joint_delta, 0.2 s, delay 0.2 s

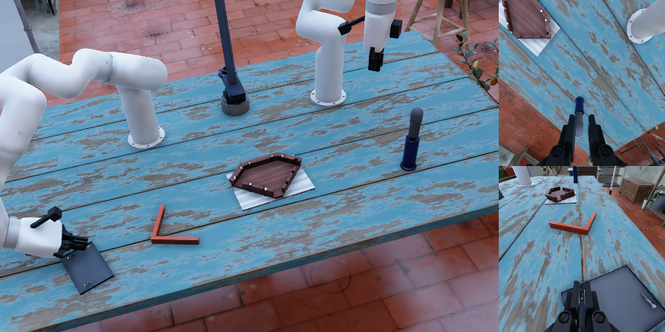R joints -37 54 -12 77 46 100 -150, 512 -564 53, 2 85 -53, 100 -3 -1, 6. L joints 54 -40 -37 125 -23 89 73, 390 328 338, 0 0 -100, -76 65 0, 17. Camera 1536 -289 1113, -73 15 -67, 27 96 -7

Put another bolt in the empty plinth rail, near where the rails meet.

R617304479758499332560494
